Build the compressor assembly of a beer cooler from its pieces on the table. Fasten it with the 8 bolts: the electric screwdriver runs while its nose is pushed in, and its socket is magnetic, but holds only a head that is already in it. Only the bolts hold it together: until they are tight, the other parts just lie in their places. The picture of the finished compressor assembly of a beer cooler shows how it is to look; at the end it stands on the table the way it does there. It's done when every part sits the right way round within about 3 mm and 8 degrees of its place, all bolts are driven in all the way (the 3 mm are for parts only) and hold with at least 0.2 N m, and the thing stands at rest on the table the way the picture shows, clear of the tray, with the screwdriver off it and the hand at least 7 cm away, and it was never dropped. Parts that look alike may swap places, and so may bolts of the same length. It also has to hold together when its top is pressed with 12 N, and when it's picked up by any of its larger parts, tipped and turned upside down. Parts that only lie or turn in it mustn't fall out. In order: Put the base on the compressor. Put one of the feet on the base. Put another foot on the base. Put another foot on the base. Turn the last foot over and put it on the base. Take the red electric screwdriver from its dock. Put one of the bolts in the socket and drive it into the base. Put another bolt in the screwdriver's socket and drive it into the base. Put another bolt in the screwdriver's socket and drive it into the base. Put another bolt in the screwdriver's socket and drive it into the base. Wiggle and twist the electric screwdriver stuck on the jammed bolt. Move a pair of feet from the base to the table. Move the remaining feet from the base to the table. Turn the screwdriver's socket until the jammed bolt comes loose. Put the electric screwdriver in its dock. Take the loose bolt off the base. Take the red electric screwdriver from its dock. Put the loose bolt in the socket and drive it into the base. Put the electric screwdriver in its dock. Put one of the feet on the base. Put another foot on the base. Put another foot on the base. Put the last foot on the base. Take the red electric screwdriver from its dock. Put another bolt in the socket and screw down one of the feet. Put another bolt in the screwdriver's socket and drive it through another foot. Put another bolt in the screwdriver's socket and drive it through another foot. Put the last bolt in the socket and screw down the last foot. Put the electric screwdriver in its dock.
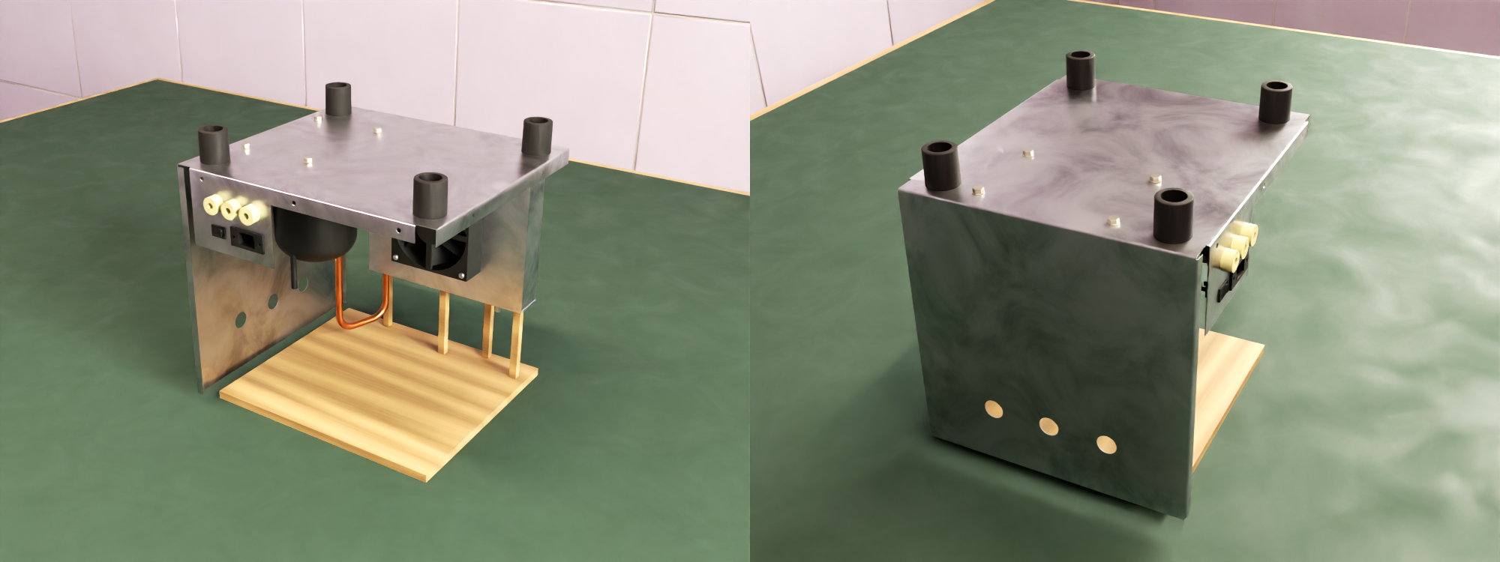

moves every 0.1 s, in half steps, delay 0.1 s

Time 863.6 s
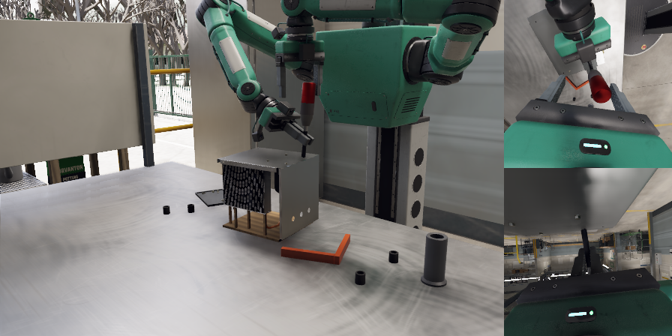C514 R536556530569549446557509582010e476464623 L530527532500600501593500538086e609480483

R501500504499464501500
R503500506499464501500
R500500506499464501500
R500500506497464503500
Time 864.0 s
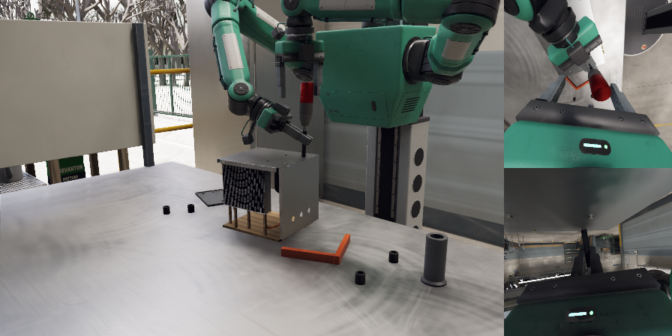C514 R536556531581549468532509594010e483462614 L530527532500600501593500538086e609480483

R501500507500466503500
R500500506500478503500
hold
R500500503
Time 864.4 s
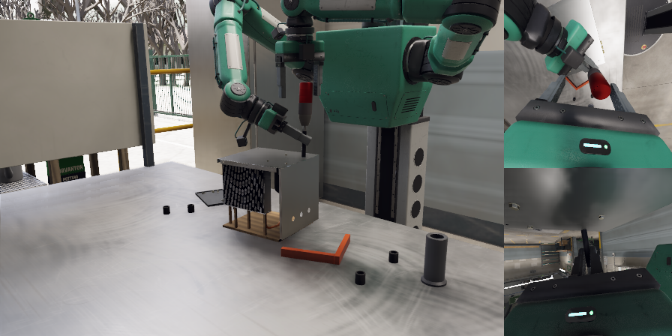C514 R536556531585549482516509598010e486464609 L530527532500600501593500538086e609480483

hold
hold
hold
hold
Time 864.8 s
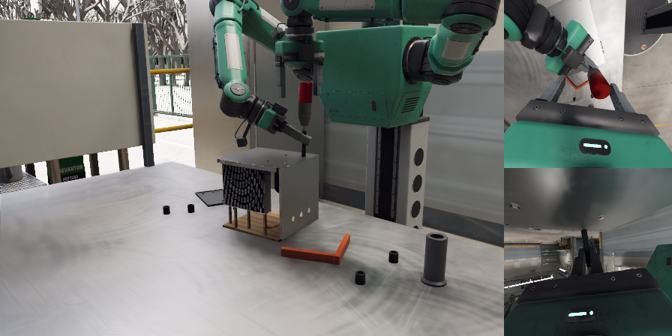C514 R536556531585549482516509598010e486464609 L530527532500600501593500538086e609480483

hold
hold
hold
hold
